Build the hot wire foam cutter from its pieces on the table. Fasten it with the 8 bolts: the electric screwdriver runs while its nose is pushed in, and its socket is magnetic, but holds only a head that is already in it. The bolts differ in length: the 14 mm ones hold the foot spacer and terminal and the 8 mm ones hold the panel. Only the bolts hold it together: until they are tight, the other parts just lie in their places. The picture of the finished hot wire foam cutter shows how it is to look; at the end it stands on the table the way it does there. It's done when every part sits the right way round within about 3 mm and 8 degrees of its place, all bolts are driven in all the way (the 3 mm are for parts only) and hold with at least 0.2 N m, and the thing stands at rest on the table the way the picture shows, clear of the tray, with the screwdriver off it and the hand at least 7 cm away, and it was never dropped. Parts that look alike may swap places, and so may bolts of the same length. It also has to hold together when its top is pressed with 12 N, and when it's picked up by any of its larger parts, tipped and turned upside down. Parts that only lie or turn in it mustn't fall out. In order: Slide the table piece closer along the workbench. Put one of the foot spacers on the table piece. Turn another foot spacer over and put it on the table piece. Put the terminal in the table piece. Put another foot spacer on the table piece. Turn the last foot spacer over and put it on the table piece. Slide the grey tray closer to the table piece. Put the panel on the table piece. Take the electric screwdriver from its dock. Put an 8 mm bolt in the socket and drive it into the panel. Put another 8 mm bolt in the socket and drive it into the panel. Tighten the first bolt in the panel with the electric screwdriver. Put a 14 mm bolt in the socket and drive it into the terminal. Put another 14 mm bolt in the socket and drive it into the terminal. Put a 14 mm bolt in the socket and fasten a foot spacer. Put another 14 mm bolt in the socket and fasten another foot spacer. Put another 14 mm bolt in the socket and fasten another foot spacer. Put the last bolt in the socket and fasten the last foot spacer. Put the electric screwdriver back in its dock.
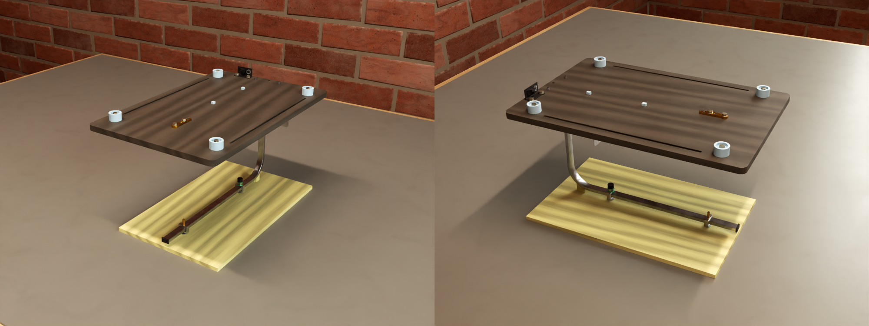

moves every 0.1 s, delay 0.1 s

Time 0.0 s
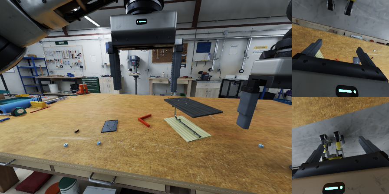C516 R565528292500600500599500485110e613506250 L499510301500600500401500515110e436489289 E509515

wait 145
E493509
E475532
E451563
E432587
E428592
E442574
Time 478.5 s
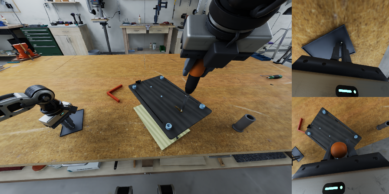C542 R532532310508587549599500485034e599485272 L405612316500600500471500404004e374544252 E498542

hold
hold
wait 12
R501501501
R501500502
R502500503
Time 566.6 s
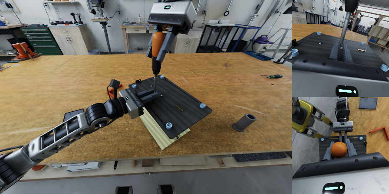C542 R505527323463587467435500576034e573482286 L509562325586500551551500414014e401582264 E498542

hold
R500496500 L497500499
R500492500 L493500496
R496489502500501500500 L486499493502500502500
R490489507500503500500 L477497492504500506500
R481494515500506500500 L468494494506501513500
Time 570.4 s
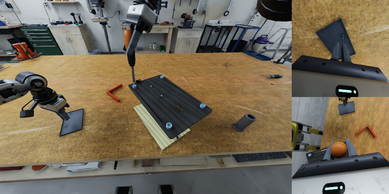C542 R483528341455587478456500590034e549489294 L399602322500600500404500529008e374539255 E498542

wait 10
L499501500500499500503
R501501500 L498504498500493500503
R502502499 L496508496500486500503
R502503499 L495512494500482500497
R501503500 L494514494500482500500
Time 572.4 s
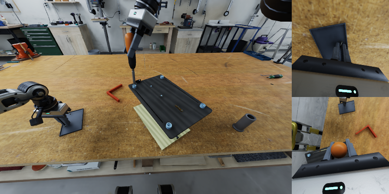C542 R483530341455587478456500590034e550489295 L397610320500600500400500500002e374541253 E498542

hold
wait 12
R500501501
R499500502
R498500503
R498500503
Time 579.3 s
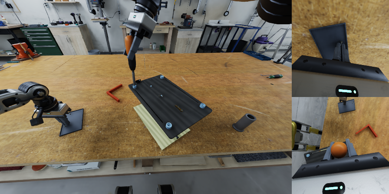C542 R483532341456587478456500590034e550490295 L397610320500600500400500500001e374541253 E498542

R501500499
R502500501
R501500503
R499500503
R497501501
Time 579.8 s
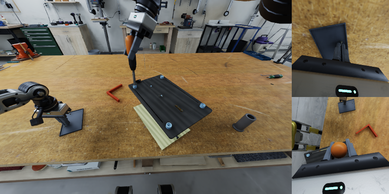C542 R483532341455587478456500590034e550490295 L397610320500600500400500500001e374541253 E498542

R496501500
R497501498
R500500497
R503499498
R503500500
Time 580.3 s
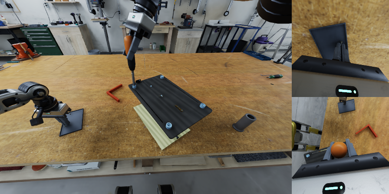C542 R482532341456587479456500590034e550490295 L397610320500600500400500500001e374541253 E498542

R500500501
R499500502
hold
hold
R500500500
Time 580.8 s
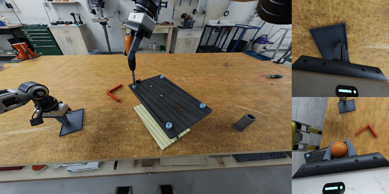C542 R483532341456587478456500590034e550490295 L397610320500600500400500500001e374541253 E498542

hold
hold
hold
hold
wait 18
R500501500
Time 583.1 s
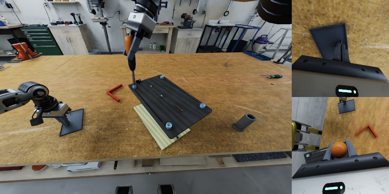C542 R483532341455587478456500590034e550490295 L397610320500600500400500500001e374541253 E498542

R501503500
R501505500
R501506500
R500506500
hold
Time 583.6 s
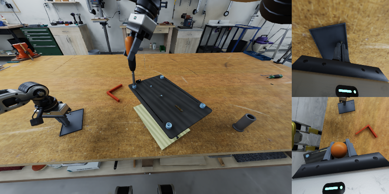C542 R483533341455587479456499590034e551490295 L397610320500600500400500500001e374541253 E498542

hold
hold
hold
hold
hold
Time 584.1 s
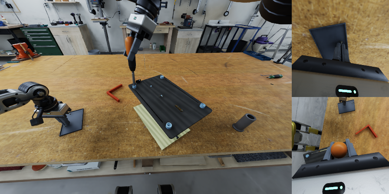C542 R483533341455587479456499590034e551490295 L397610320500600500400500500001e374541253 E498542

hold
hold
hold
hold
hold
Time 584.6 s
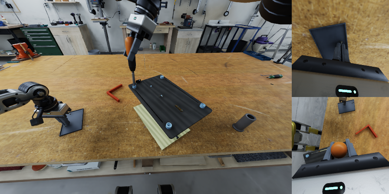C542 R483533341455587479456499590034e551490295 L397610320500600500400500500001e374541253 E498542

hold
hold
hold
hold
hold
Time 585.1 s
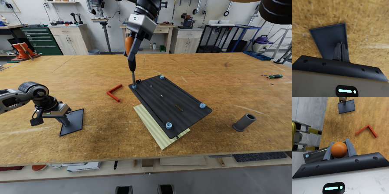C542 R483533341455587479456499590034e551490295 L397610320500600500400500500001e374541253 E498542

R500505500 L500500500
R500506500 L500496500
R500507500 L501487500500499500500
L504477500501497498500
L509469501502493495500
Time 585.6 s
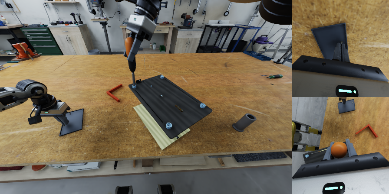C542 R483534341455587479456499590034e551490295 L397607320501600501400501499001e374540253 E498542

L516463502503487492500
R501506500 L521458503505482489500
L524456502505479486500
L525455502504478484500
L525454503502478483500
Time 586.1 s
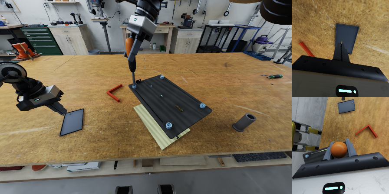C542 R483534341455587479456499590034e552490296 L407585321518598511406520471001e372536248 E498542

L526455503501478483500
L526456503501478483500
L530462502500479482500e499492495
L536471503499480481500
R500506500 L542482503498481480500
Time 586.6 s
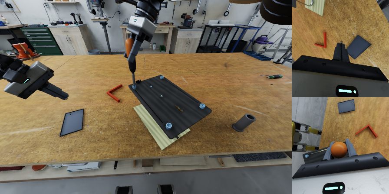C542 R483535341455587479456499590034e552491296 L422564322541588524436546439001e371533245 E498542

L548491503497481480500
L552496503496482479500
L553498503495483479500
L553498503494483479500
L554497504494484478500e504504515
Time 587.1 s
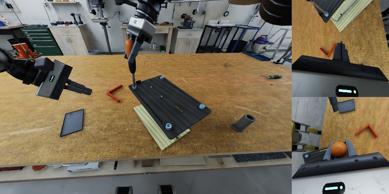C542 R483535341455587479456499590034e552491296 L449560323560571536480557420001e372534247 E498542

R500506501e498504500 L553498503493485477500
L552498503492486477500e507507521
L551499503492487477500
L552497503492489477500
L552500501490490476500
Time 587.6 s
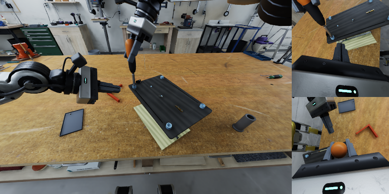C542 R483535341455587478456500590034e551491296 L476557325575549545524544413001e375537258 E498542

L551504501490491476500
L549507501490492476500
L547510502490493476500
L540512502491494479500
L529512502493496484500
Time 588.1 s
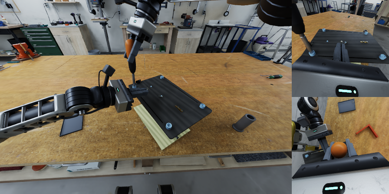C542 R483535341455587478456500590034e551491296 L503560325584523549548511413001e388558272 E498542

L517512502495497490500
L508511501
L502509501
L500507501e501506497
L500505501
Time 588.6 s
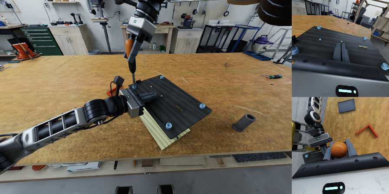C542 R483535341455587478456500590034e551491296 L509565325585515551552500414001e398573270 E498542

hold
hold
hold
hold
hold
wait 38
